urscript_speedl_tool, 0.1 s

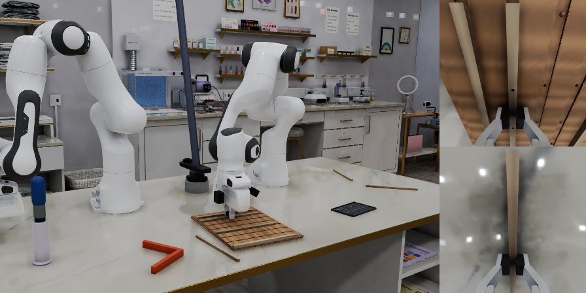R -687 487 1285, 1 100 0, -90 1 -43, 7. L 39 483 1445, 0 100 0, 44 0 -90, 8. Camera 509, 0 17 98, 100 -1 0

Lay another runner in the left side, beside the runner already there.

speedl(in_tool([0.040, -0.058, -0.098, -0.05, -0.08, -0.08]), a=5) # right
rq_move(255) # right
speedl(in_tool([0.000, 0.000, 0.000, 0.00, 0.00, 0.00]), a=5) # left
rq_move(185) # left
